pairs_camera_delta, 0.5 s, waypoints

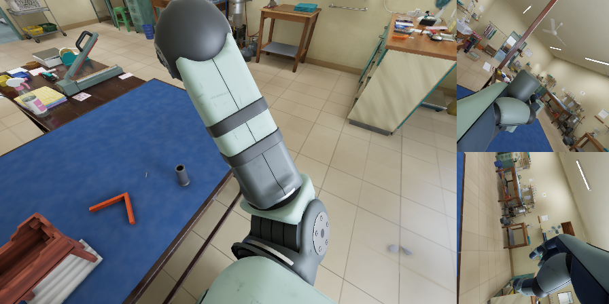R -52 -314 651, 45 21 87, -11 -95 29, 26, tips 12 12 104, 12 66 105, 5 36 62, -8 34 55. L -444 -13 222, 47 -69 55, 88 37 -29, 0, tips 29 -55 85, 17 -33 56, 5 -32 56, -8 -30 50. Base. Head -57 48. Camera 1417, 0 -67 -74

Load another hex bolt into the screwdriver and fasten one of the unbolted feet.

R: position x=+1 y=+0 z=+0 rotation rx=+0.0 ry=+0.0 rz=+0.0 grip=-1 thumb thumb_x=+0 thumb_y=+0 thumb_z=+0 index index_x=+0 index_y=+0 index_z=+0 middle middle_x=+0 middle_y=+0 middle_z=+0 ring ring_x=+0 ring_y=+0 ring_z=+0 | L: position x=+73 y=-56 z=+63 rotation rx=-0.2 ry=+1.0 rz=+1.7 thumb thumb_x=-1 thumb_y=-1 thumb_z=-1 index index_x=+0 index_y=-6 index_z=-8 middle middle_x=+0 middle_y=-7 middle_z=-7 ring ring_x=-1 ring_y=-9 ring_z=-5 | base forward=+0 left=+0 turn_left=+0.0
